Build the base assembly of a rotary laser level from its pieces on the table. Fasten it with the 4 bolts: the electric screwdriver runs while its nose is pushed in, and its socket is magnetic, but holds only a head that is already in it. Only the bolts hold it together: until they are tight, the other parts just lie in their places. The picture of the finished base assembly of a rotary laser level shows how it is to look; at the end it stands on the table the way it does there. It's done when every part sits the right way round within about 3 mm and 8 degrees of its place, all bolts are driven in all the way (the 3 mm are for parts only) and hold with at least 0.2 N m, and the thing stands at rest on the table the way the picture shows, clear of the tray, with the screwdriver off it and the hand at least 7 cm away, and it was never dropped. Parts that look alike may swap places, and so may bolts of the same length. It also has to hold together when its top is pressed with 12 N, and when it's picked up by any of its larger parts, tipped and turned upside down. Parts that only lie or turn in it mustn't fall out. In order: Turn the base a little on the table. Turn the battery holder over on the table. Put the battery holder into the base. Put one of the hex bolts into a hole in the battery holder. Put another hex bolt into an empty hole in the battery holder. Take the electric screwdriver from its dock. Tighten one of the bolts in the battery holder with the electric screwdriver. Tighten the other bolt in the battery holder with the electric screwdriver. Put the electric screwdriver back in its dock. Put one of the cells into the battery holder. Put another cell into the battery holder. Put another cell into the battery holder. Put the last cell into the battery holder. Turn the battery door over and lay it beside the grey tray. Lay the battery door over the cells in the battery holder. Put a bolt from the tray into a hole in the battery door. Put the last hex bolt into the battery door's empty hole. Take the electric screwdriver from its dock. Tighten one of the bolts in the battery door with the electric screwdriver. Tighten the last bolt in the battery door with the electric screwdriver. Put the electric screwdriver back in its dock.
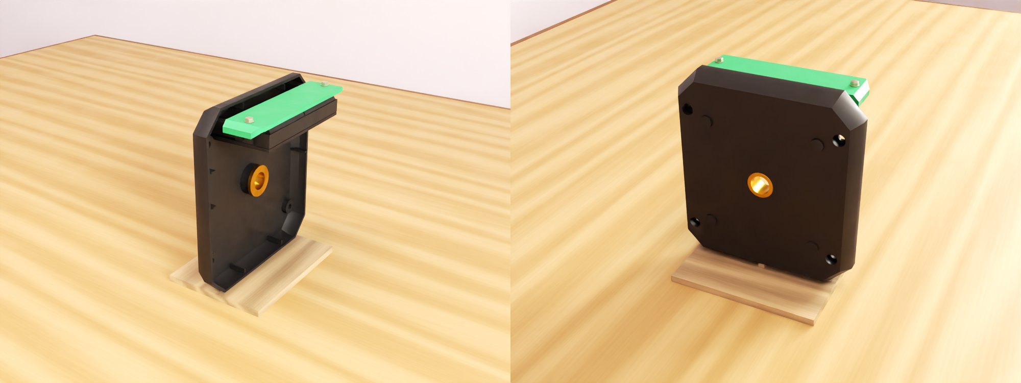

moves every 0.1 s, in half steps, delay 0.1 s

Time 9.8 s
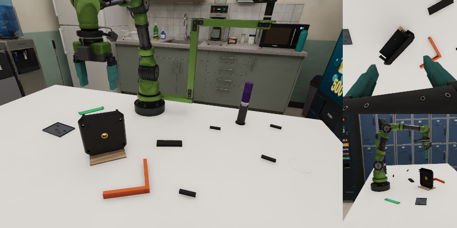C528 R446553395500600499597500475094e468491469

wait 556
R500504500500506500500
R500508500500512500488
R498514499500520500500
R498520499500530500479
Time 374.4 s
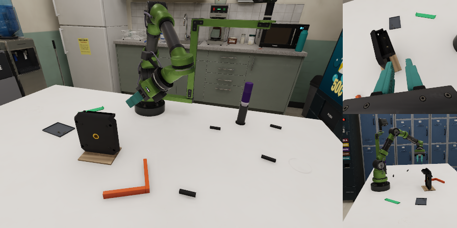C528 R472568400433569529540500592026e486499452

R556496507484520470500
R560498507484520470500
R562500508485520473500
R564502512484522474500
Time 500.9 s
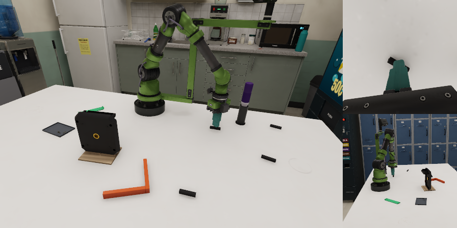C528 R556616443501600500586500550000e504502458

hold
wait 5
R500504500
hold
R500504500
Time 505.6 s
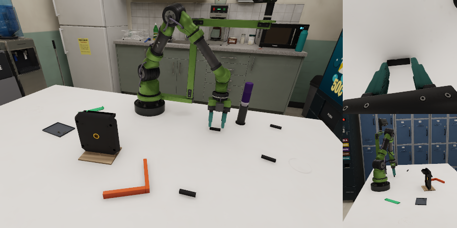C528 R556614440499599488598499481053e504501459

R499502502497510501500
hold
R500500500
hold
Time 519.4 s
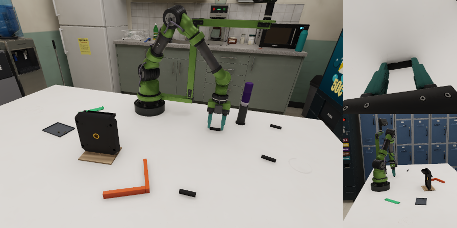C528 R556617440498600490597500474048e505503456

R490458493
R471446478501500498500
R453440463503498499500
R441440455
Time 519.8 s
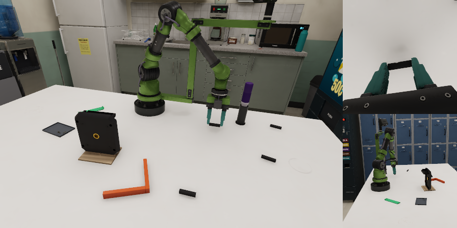C528 R552609438498600491597499475048e498498459

R433444452502498501500
R428444449503498499500
R429442447503498499500
R432442447502498501500
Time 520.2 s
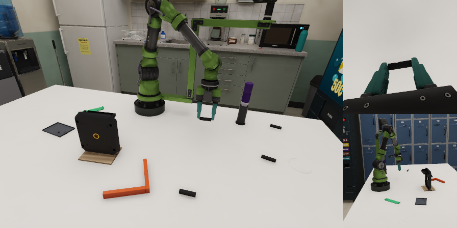C528 R538596427499600492597499476048e486492466

R433442445502498501500
R430444450503498502500
R423448453502498501500
R418454454503498499500
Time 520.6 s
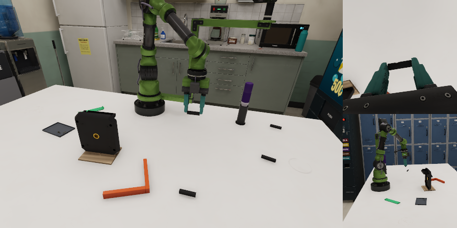C528 R523583416499600494597499478048e479490472

R413460458503498499500
R407466463502496501500
R402472470502496501500
R399478478503498499500
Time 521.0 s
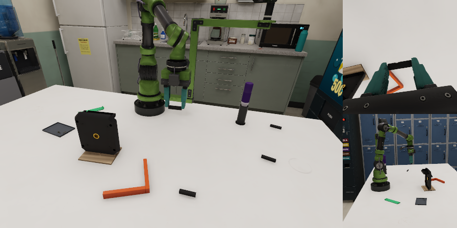C528 R502573406500600496598499480048e475489477

R398484484503498499500
R400490488503498502500
R400494490503498502500
R395498494
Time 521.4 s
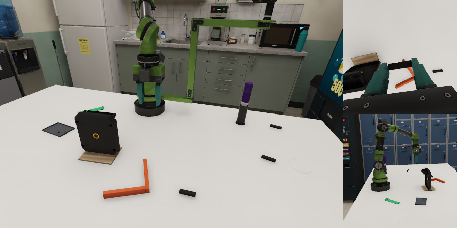C528 R482570403500600497598499481048e473489477

R393498497503498499500
R393498500
R400502498502498501500
R418512495
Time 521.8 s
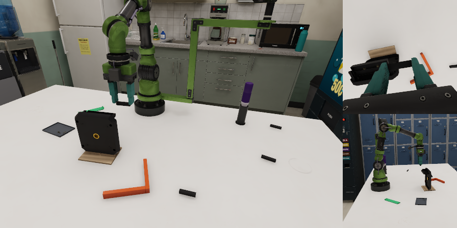C528 R456570402501600499598499482048e469489475

R442520492502498501500
R468526490
R488524489
R499514494
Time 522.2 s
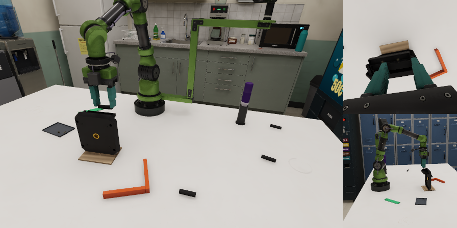C528 R446574400500600501599500484048e465491470

R501504498
hold
R500500500
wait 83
R499504497499500497500
R499510494498500492500
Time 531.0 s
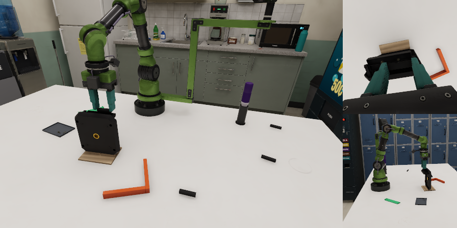C528 R446575400500600500599500484048e465491469

R500512493498500489500
R500512493497498491500
R501512496
R501512498499500497500
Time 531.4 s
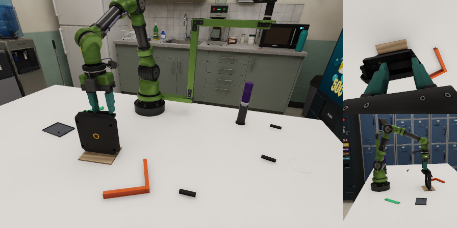C528 R446578398507600499599493485048e463492467

R500510500
R498506499
hold
R501502498
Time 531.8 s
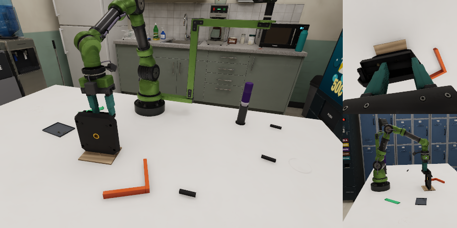C528 R446580398508600499598492484048e463492467

hold
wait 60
R500502500500500500514
R500502500500500500506
hold
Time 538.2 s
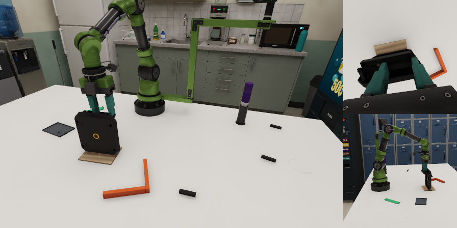C528 R446580398507600499598492484048e463492467

hold
hold
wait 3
R500496500
R500486500
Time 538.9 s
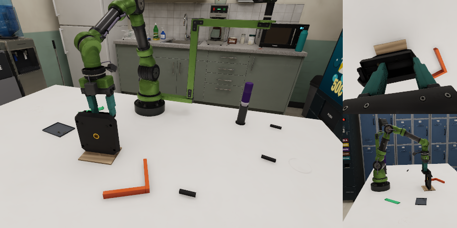C528 R446580398508600499598492484054e463492467

R499480497
R499486497
R500496500
hold
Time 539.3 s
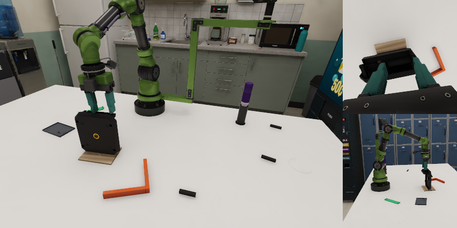C528 R446577398508600499598492484054e463492467

hold
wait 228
R504492498500498500500
R507482493500494500500
R520482482500486500500
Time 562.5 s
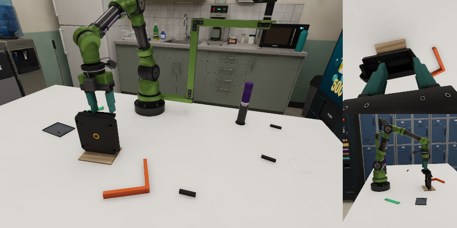C528 R446576398508600499599492485054e464492468

R534490465499476502500
R546498454499468502500
R552500448499464502500
R552502448501464503500
